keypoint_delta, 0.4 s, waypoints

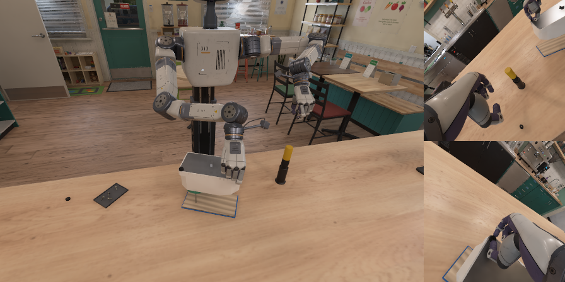R 95 495 523, -1 100 -1, -2 -1 -100, 4, tips 17 33 106, 18 59 108, 6 45 65, -10 42 58, -22 41 53. L 387 415 844, 0 100 -1, -8 1 100, 17, tips 17 -24 107, 17 -69 108, 7 -44 74, -10 -40 66, -21 -39 59. Base. Camera 687, 1 55 84, 100 -2 0

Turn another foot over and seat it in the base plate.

R499500499502500497502500506t500500499i501495498m500500500r500500500l501500500 L500500499500501505501501496t500500500i500499500m500500500r500500500l500500500
